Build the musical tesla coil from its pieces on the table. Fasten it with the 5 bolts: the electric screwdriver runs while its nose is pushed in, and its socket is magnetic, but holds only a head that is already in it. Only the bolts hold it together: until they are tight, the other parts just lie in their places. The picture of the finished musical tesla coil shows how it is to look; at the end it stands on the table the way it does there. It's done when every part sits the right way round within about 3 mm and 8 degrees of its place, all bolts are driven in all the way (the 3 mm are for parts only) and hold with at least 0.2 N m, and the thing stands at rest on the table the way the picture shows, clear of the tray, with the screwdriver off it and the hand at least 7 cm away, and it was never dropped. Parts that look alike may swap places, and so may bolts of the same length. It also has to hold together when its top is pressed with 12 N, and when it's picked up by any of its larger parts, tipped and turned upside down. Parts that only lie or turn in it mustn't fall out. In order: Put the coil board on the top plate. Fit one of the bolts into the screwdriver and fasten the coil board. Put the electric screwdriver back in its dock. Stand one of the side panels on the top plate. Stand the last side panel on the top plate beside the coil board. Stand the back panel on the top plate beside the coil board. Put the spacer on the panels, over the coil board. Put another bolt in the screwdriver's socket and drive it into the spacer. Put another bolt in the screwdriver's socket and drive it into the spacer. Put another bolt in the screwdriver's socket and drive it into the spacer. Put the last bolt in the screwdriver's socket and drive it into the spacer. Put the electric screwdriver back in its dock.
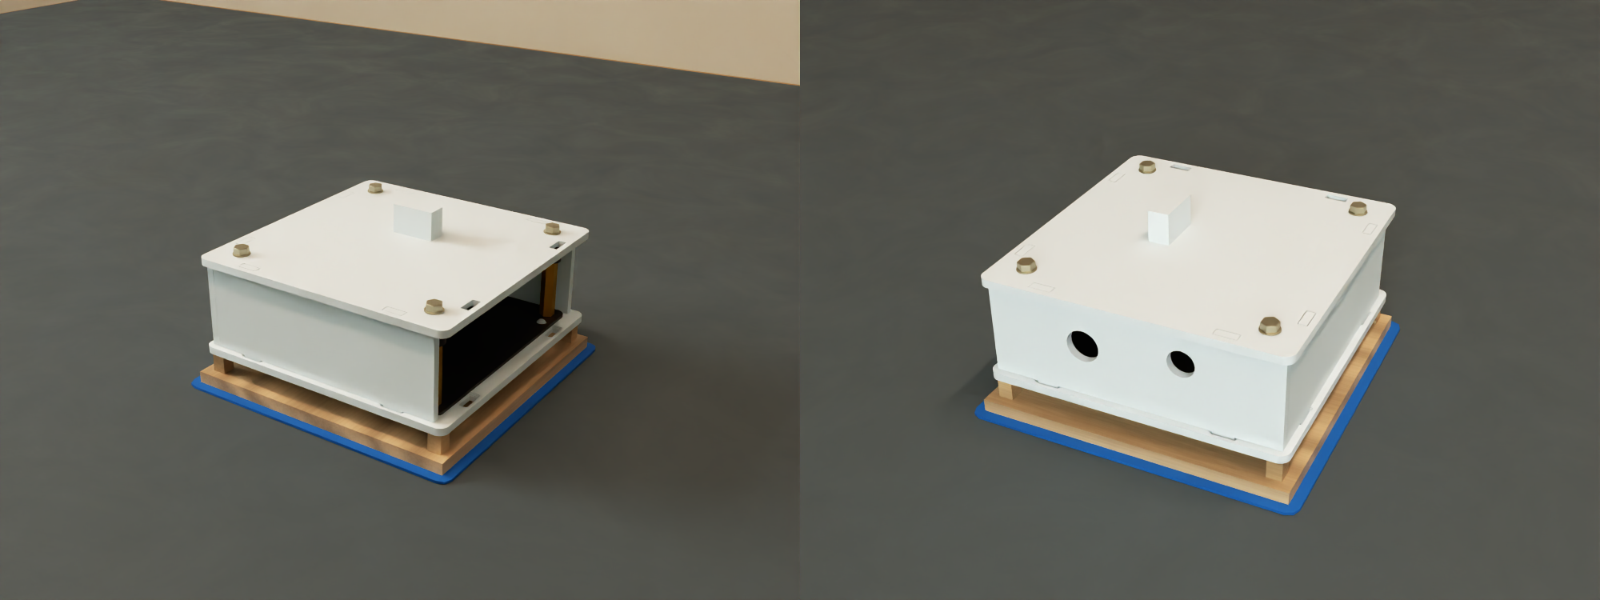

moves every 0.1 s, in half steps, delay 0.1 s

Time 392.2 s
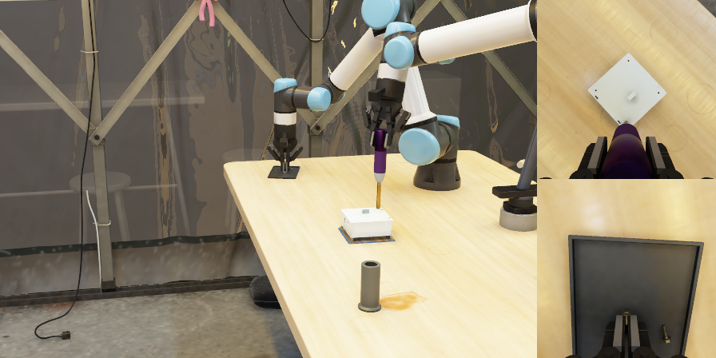C516 R511660854500600501400500509003 L569604709482595476418498557032

hold
hold
hold
hold
hold
hold
hold
hold
hold
hold
hold
hold
hold
R502500499
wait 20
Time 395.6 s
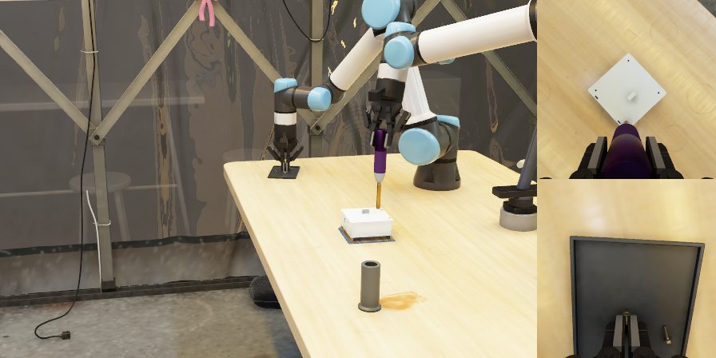C516 R511660853500600501400500509003 L569604709482595476418498557032

hold
hold
hold
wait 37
R500500500500500500505
hold
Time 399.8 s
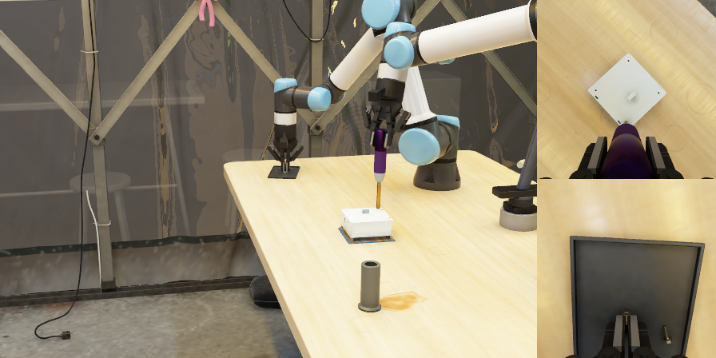C516 R511660853500600501400500509004 L569604709482595476418498557032

R500500500500500500495
hold
hold
hold
hold
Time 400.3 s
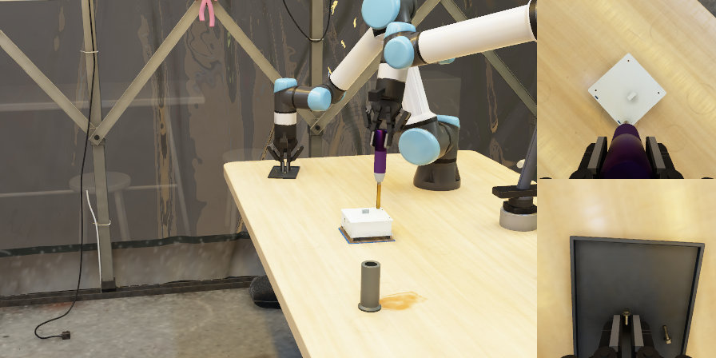C516 R511659853500600501400500509007 L569604709482595476418498557032

hold
hold
hold
hold
hold
hold
hold
hold
R500500500500500500493
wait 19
R500492500
R502476499
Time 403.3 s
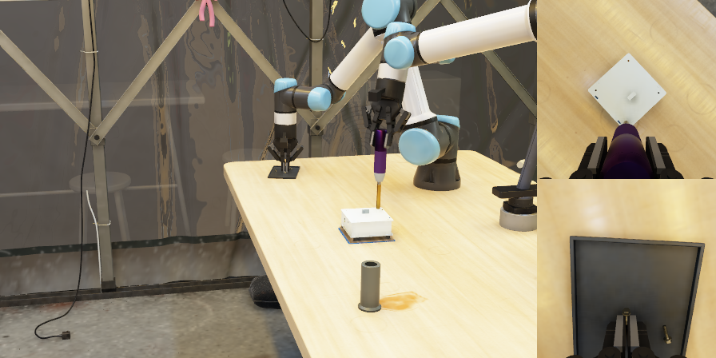C516 R511659853500600501400500509002 L569604709482595476418498557032

R502460487499496498500
R508448467496492495500
R516454442492488491500
R523472420488482486500
R527486406486478483500
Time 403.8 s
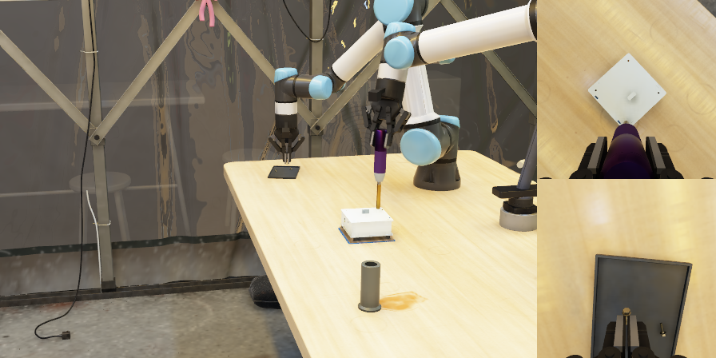C516 R513649846502600498400502503002 L569604709482595476418498557032

R528488400486478483500
R529488399484478485500
R528486400484478485500
R529486399483480486500
R528488400481480484500
